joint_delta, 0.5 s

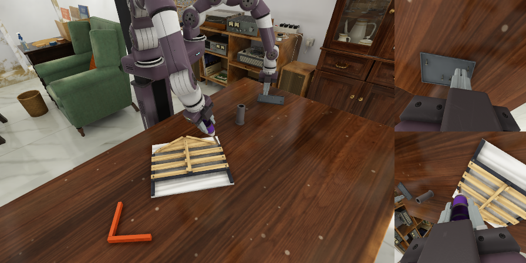R joints 33 35 27 85 33 46 -49, 439 -326 960, 9 41 -91, -16 -90 -42, 35. L joints 11 52 33 72 3 23 -93, 481 264 818, 1 -2 -100, -98 -20 -1, 2. Torso joints 776. Base. Camera 753 -846 1423, -44 64 -63, 84 53 -5

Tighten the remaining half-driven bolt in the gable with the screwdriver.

R576444485544407453653465 L500500500500500500500498 B500500500
